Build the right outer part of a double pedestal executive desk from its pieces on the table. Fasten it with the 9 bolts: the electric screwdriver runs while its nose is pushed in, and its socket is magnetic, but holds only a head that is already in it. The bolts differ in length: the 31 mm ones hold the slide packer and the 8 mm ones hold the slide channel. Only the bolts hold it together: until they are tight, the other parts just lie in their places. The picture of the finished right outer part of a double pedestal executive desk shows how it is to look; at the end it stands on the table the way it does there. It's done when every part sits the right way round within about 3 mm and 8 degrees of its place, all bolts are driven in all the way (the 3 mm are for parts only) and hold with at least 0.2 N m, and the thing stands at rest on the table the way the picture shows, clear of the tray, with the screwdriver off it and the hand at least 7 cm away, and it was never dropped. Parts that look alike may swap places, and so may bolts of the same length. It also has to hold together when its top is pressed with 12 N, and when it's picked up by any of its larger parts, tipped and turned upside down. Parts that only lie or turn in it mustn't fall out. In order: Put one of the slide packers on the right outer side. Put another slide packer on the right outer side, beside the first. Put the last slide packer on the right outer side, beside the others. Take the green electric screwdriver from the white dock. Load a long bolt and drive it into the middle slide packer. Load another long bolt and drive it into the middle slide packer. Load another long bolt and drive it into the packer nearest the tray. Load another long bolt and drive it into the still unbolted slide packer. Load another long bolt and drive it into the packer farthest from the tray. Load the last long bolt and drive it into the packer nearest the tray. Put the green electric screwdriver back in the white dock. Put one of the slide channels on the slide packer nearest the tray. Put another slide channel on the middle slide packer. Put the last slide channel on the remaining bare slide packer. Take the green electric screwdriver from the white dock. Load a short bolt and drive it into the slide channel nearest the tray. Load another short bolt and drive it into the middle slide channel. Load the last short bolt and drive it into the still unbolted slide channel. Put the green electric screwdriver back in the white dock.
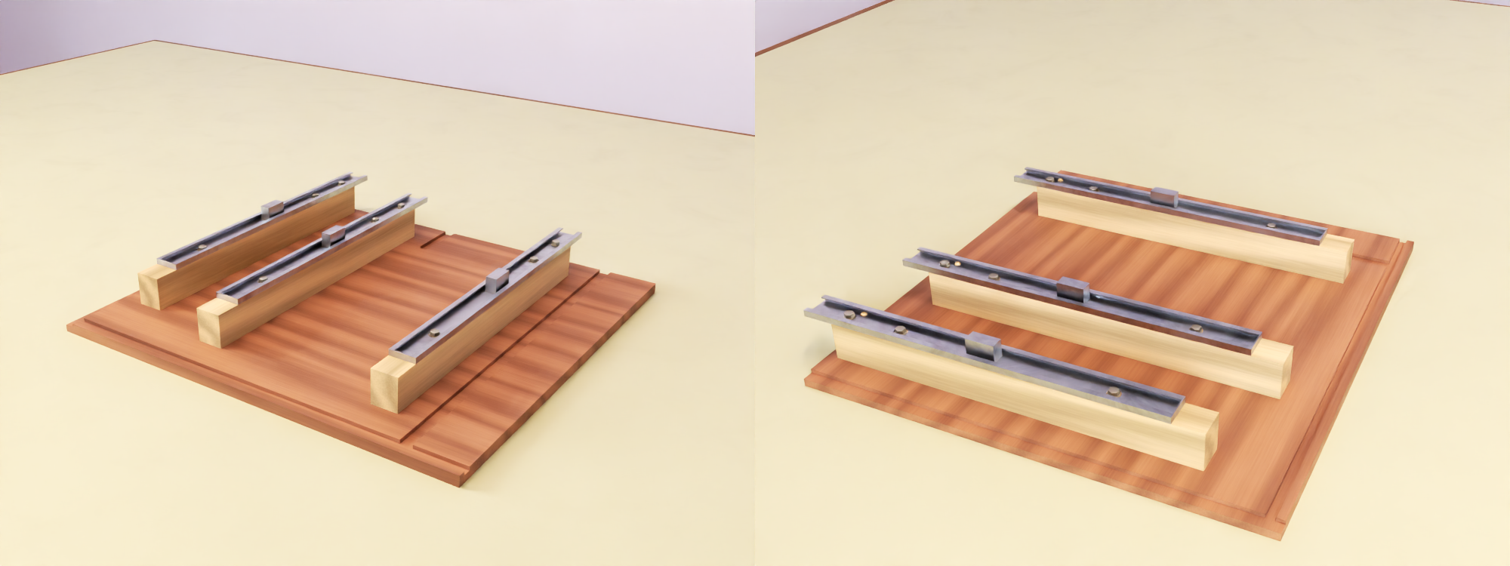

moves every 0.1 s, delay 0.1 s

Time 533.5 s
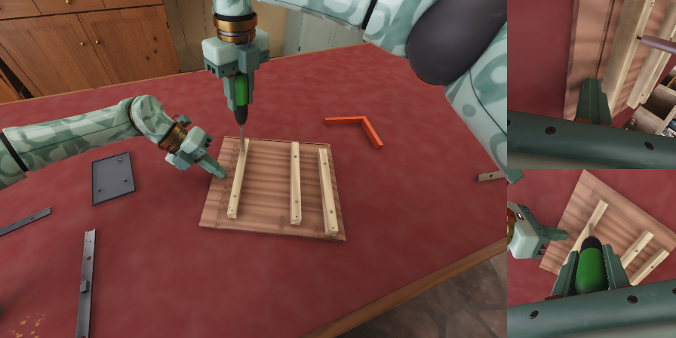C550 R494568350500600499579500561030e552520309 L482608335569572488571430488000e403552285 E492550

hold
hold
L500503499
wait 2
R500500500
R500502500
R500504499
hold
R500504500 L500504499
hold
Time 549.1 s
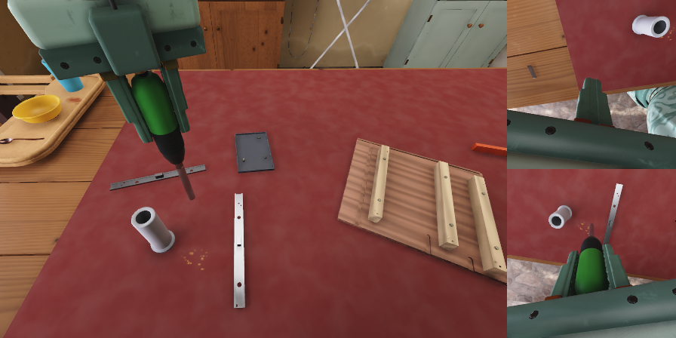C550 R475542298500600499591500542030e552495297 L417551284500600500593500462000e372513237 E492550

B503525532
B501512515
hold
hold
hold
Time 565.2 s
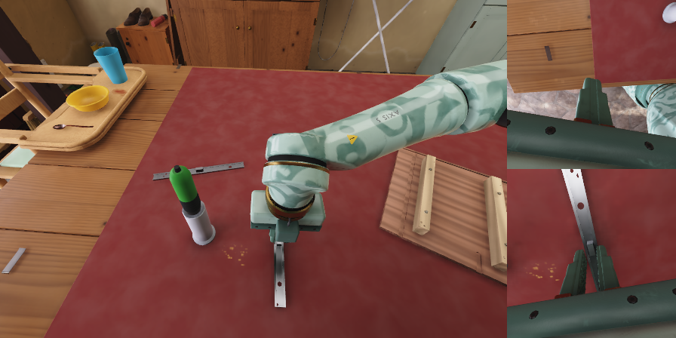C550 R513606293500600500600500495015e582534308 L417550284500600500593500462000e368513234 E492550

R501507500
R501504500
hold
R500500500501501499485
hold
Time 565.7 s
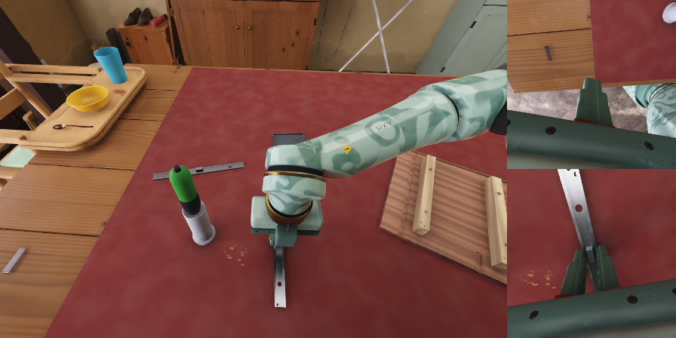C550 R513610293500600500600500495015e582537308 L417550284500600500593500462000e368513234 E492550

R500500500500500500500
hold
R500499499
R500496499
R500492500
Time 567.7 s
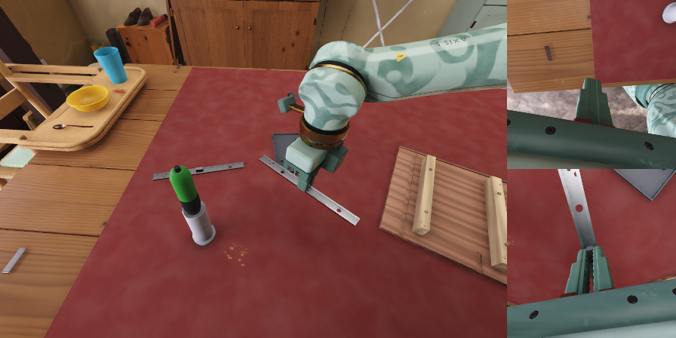C550 R527590315500600500565500576007e597520301 L417550284500600500593500462000e368513234 E492550

R518498526501468500500
R517498526501468500500
R516498525500469500500
R515497524500470500500
R514497524501470500500
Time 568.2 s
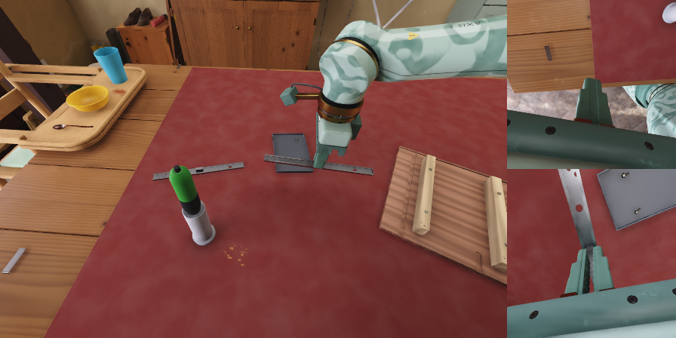C550 R536589329500600499513501599007e600519298 L417550284500600500593500462000e368513234 E492550

R514497525501470500500
R514497525500469500500
R515498524500470499500
R516498523501470499500
R516498523501470500500
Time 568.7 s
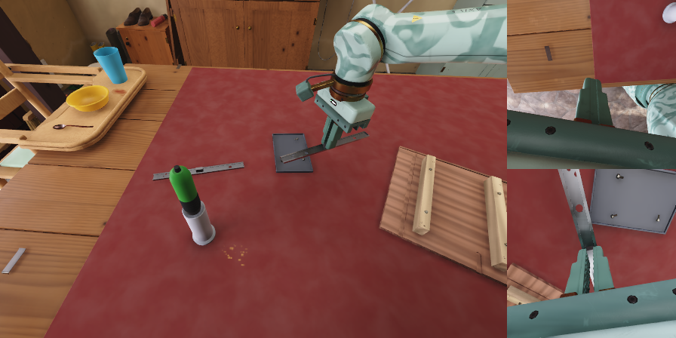C550 R544588343500600499457501591007e599518298 L417550284500600500593500462000e368513234 E492550

R516498523500470500500
R515499524500470500500
R515498524501471500500
R514498521501474500500
R512499517501478500500
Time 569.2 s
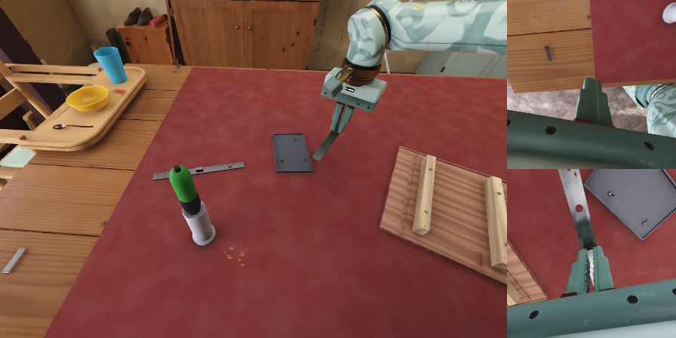C550 R553588356500600499416500555007e597519300 L417550284500600500593500462000e368513234 E492550

R508500511500486499500
R504499506500492499500
R501499502
hold
hold
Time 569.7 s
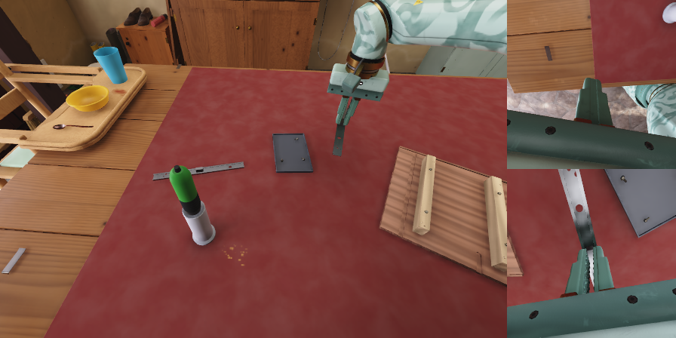C550 R557588361500600499406501533007e595519301 L417550284500600500593500462000e368513234 E492550

R500499500
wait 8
B499500499
B491498490
B476495475
R503498497501499501500 B462493461
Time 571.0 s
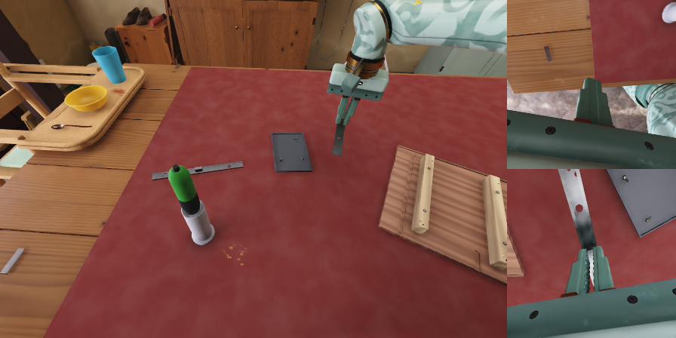C550 R557588361501600499406501533007e595519301 L417551284500600499593499462000e369513233 E492550

R503497496 B453492451
B450492448
B455493454
B466494465
B482496480
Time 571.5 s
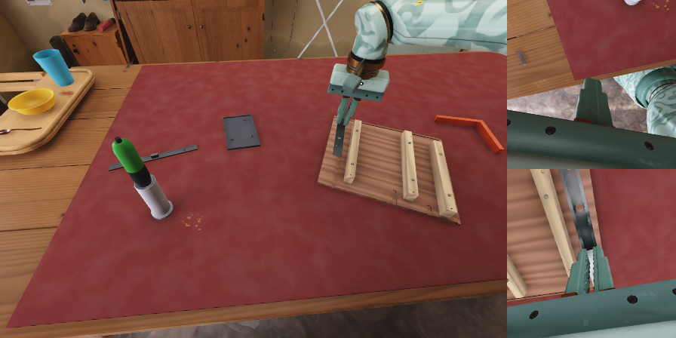C550 R557588362500600500405500532007e594520302 L417550285500600500593500462000e368513235 E492550

hold
hold
hold
hold
hold
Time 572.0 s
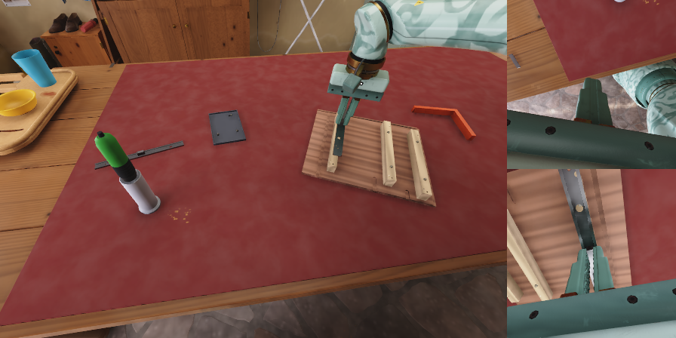C550 R557588361500600500405500533007e595519301 L417550284500600500593500462000e368513234 E492550

hold
hold
hold
hold
hold
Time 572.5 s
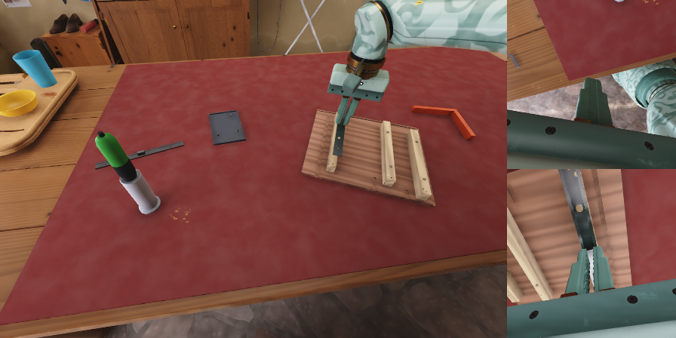C550 R557588361500600500405500533007e595519301 L417550284500600500593500462000e368513234 E492550

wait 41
R500500499
R500504499
R501509499
R503516499499500500500
R503520499
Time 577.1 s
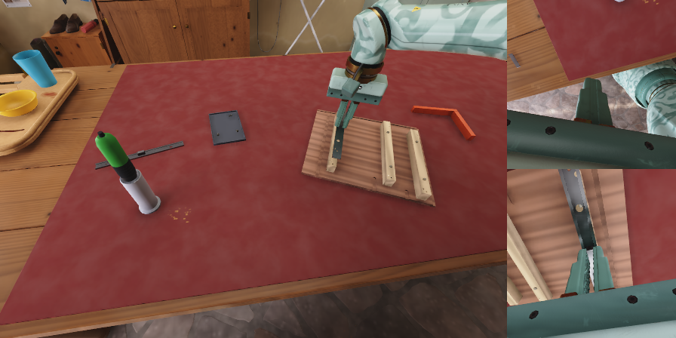C550 R557590361500600500405500532007e595520301 L417550284500600500593500462000e368513234 E492550

R502520500
R502516500
R501510500
R500505499
hold
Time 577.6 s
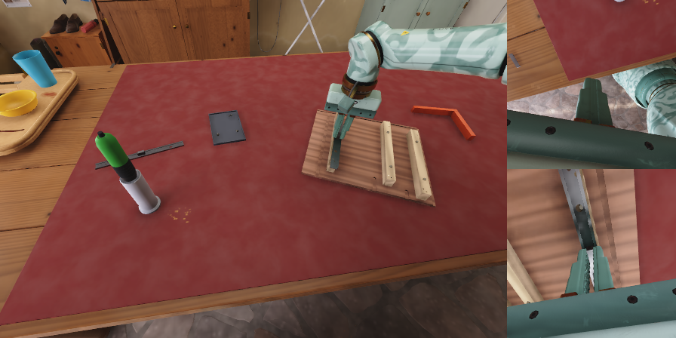C550 R558600361500600499405500533007e595525302 L417550284500600500593500462000e368513234 E492550

hold
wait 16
R500500500
R500501500
R500502500
R500503500
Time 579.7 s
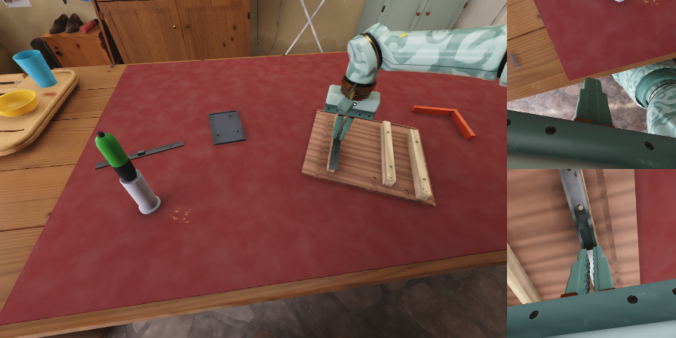C550 R558600361500600499405500532007e595526303 L417550284500600500593500462000e368513234 E492550

R499504500
R499505499
R500505499
R500504500
hold
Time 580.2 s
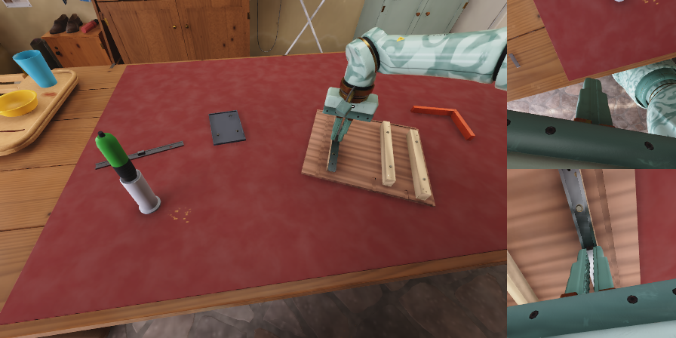C550 R557602362500600499405500532007e594527303 L417550285500600500593500462000e368513234 E492550

hold
R500500500
hold
hold
hold
hold
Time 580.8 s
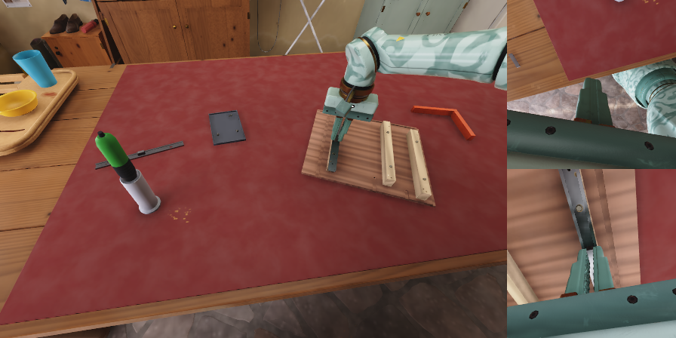C550 R557602362500600499405500532007e594527303 L417550284500600500593500462000e368513234 E492550

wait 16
R500500499
R500501499499500501500
hold
hold
hold
R500502499
hold
hold
R500502498
hold
R501501498
R501501499
hold
R500502499
hold
hold
hold
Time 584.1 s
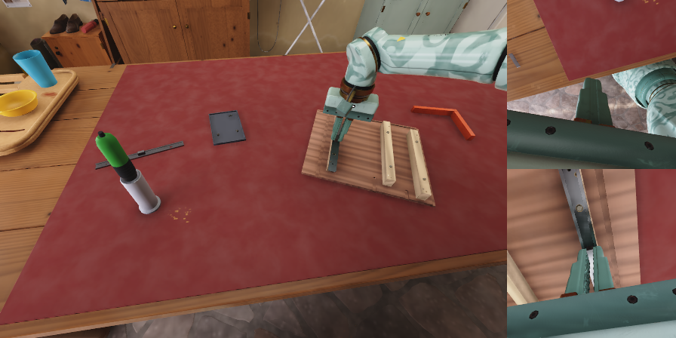C550 R558602362499600499405500532007e594527303 L417550285500600500593500462000e368513234 E492550

R500502499
R500503499
R500504499
R500505499
hold
hold
R500500500
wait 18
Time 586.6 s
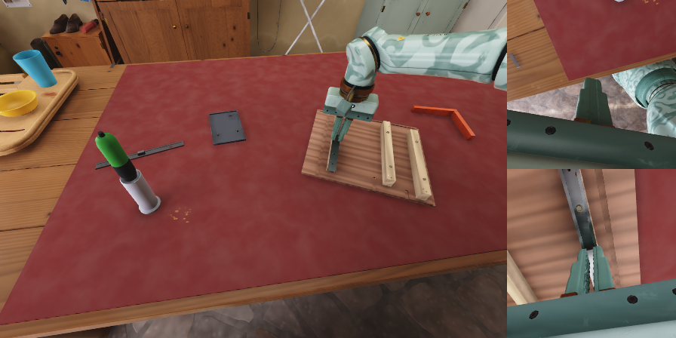C550 R557602362499600498405500532007e594527303 L417550284500600500593500462000e368513234 E492550

R500500499
hold
R500501498499500501500
hold
R500503498
R501504498
R501505498
R501506498
hold
R501500500500500500500
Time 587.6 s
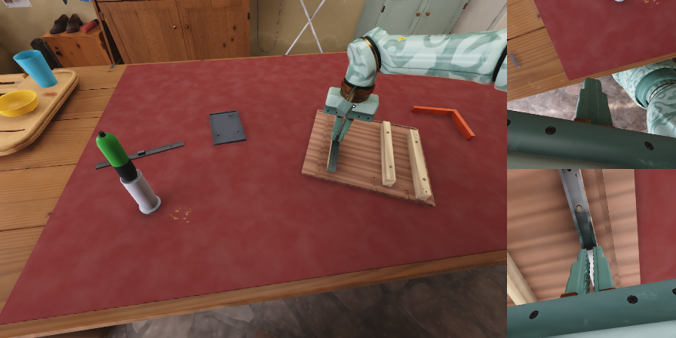C550 R558602362498600498405499532007e595527303 L417551285500600500593500462000e368513235 E492550

R501500499499500500500
hold
hold
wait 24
R501500498
R500500498498500499500
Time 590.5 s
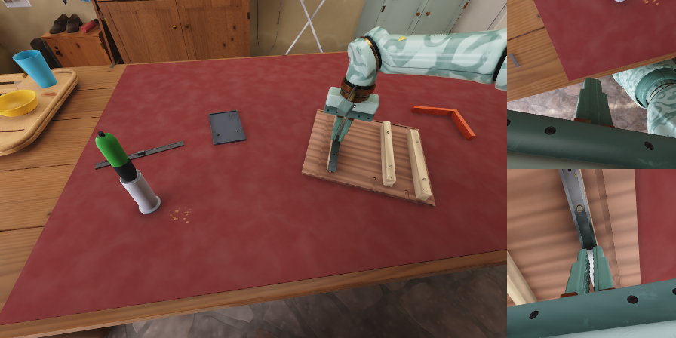C550 R558602362498600498405499532007e595527303 L417550284500600500593500462000e368513234 E492550

hold
R500501498498500500500
hold
R500501499498500500500
hold
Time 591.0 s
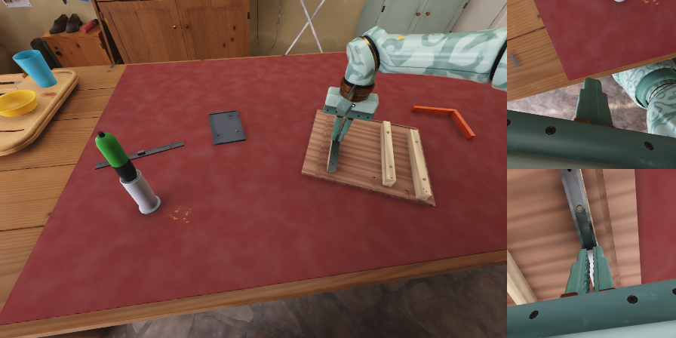C550 R558602362499600496405500532007e594527303 L417550284500600500593500462000e368513234 E492550

R500501500
hold
R500501499
hold
R499503499
hold
R500499500
R500499499
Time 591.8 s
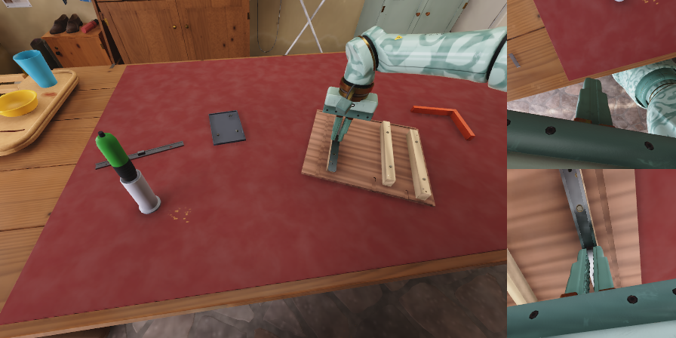C550 R558602362499600495405501532007e593528304 L417550285500600500593500462000e368513234 E492550

hold
hold
hold
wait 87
R499500499500500500514 L500500500
R499500499500500500506 L500502504500501500500
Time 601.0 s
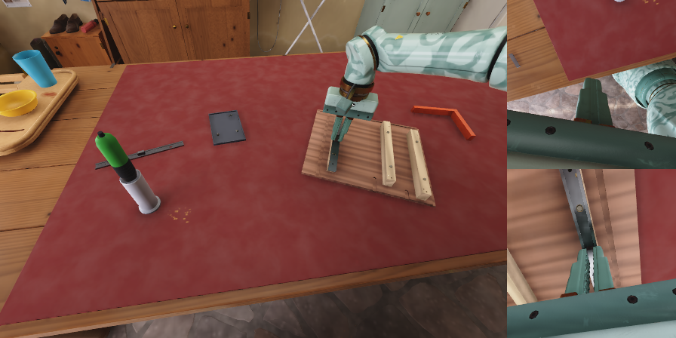C550 R557602361499600495405501532009e593527304 L417550284500600500593500462000e368513234 E492550

R500499500 L501505510500503500515
R500497500 L502513522500507500500
R500493500 L502520534500511500500
R500485500 L504525543500514500500
R501478499500501500500 L506528548501516500500
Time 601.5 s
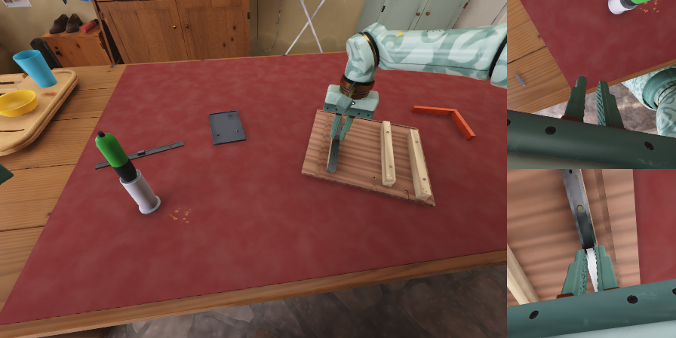C550 R557601361499600495405501532013e593527304 L418556294500600499588499453015e370513241 E492550

R501470498500503500500 L505529549501517500500
R501466495500505500500 L504528548501516500500
R501468490500510500500 L503528548501515500500
R503473485500516499500 L503528548501515500500
R503477480500522499500 L504529551502516499500
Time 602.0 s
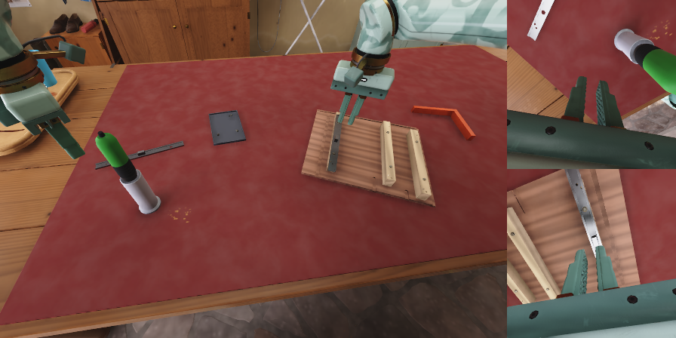C550 R558584359499600496410501543013e596519301 L420573322500600498569499428015e380515261 E492550

R504480475500527499500 L504530553502517499500
R505481472500530499500 L504530553502517500500
R505482471499530499500 L504529549502516500500
R505483472500530499500 L503529539501513500500
R505483471500530499500 L501530529501509500500
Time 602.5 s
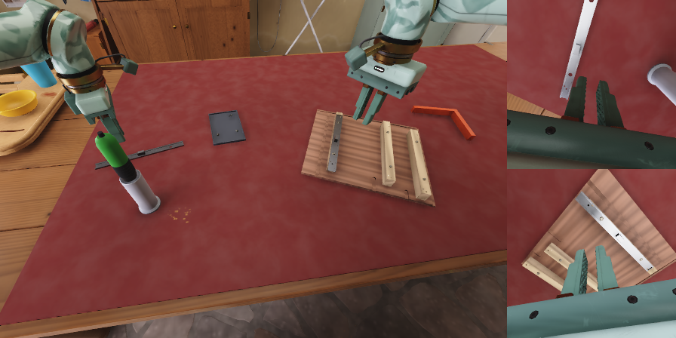C550 R560574345499600497443502582013e606513292 L422589349501600498545498411015e396523280 E492550

R505483471500530499500 L500528517502505501500
R505482471500530499500 L501524508502503501500
R504482471500531499500 L500518504
R504483471499531500500 L500512501
R504483471499530500500
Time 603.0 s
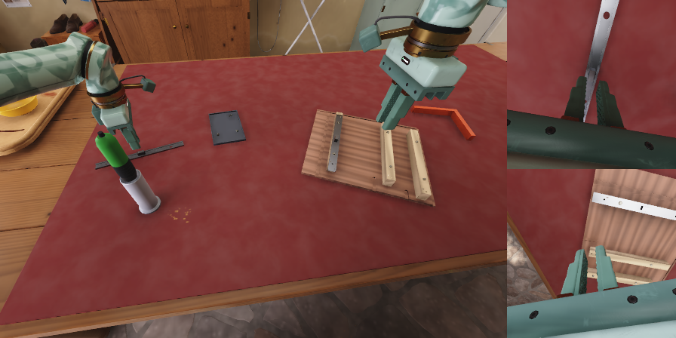C550 R562565330500600499496501600013e615511283 L422602356500600499538499408015e405533287 E492550

R504483471500530499500e512496483
R504484472500528499500 L500499500
R504484474500527500500
R504484474500528500500e510506488
R504484473500529500500
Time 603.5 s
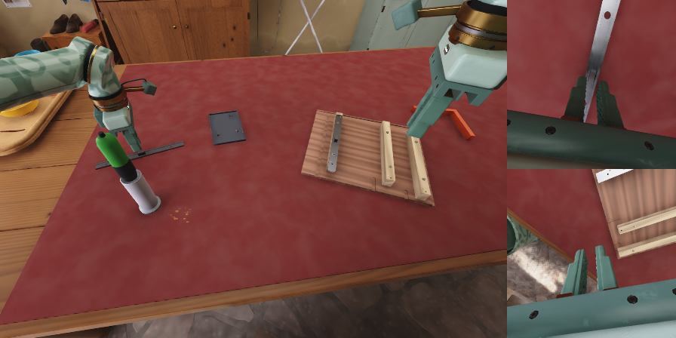C550 R565556316499600500547501588013e622511274 L422603356500600499538500408015e405534287 E492550

R503485475500527499500
R503487478499523499500
R502491484499516500500e504505496
R501495490500509500500
R500498495500505500500
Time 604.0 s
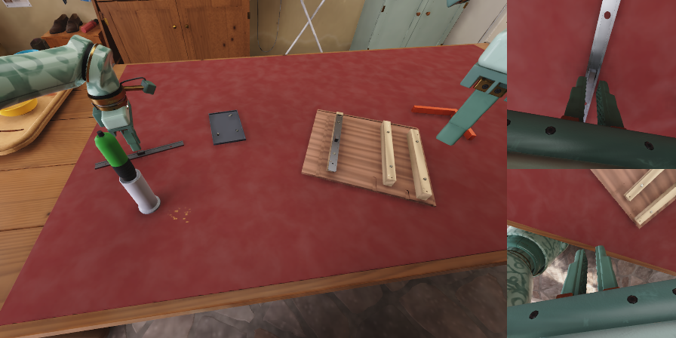C550 R566549304500600500578500562013e626512268 L422602355500600500538500408015e404533287 E492550

hold
L500499499
hold
hold
hold
hold
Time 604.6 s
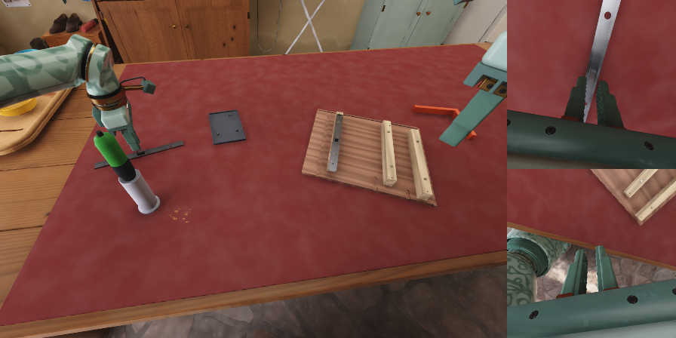C550 R566549304500600500580500560013e626513268 L422602355500600500538500408015e404533287 E492550

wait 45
L500500499
L500501499
L499504499e502500500
Re500502502 L499507499500500499500
L500510498
L499512499
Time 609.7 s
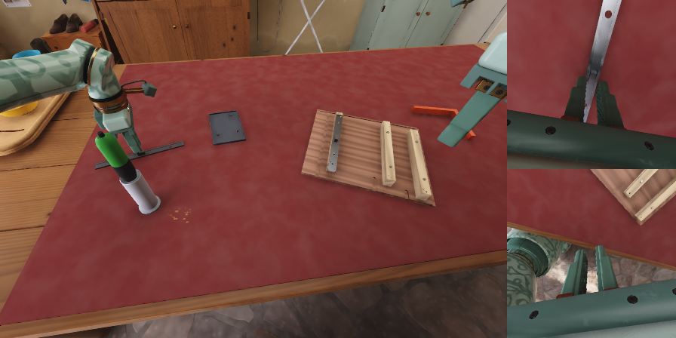C550 R566550304500600500580500560013e626514269 L422605356500600499538500408015e405535287 E492550

L499510499
L500506499
L500503500
hold
L500500499500500500485
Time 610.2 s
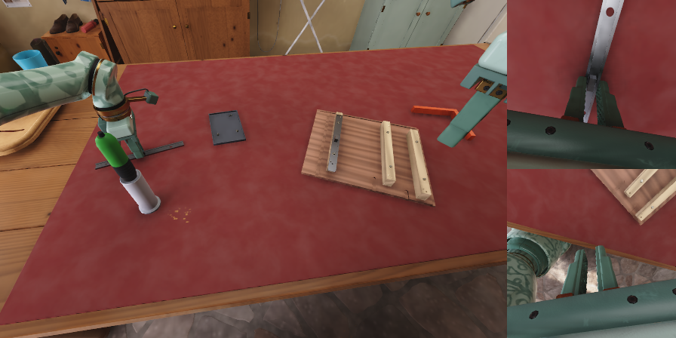C550 R566550304500600500580500560013e626514269 L422610355500600499539499408015e405537287 E492550

hold
hold
hold
L501498500
L501495500
L500490500
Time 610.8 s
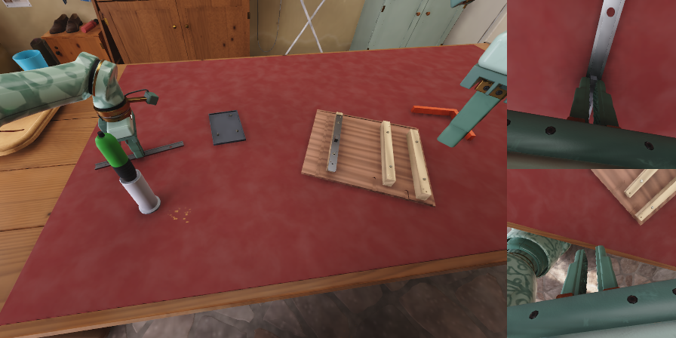C550 R566550304500600500580500560013e626514269 L422610355500600499539499408007e405537287 E492550

L500483499
L500474499
L501465499
L501457497500498500500
L499450493500496500500
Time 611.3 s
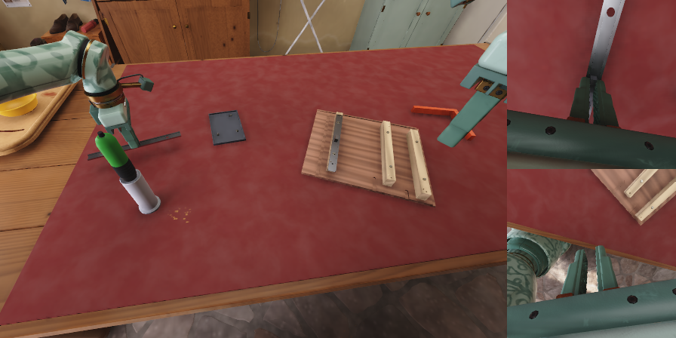C550 R566550304500600500580500560013e626514269 L422599355500600500538500408007e404531286 E492550

L499445489500495500500
L501443487499493500500
L502446486499492500500
L502446486499492500500
L502447486500492500500
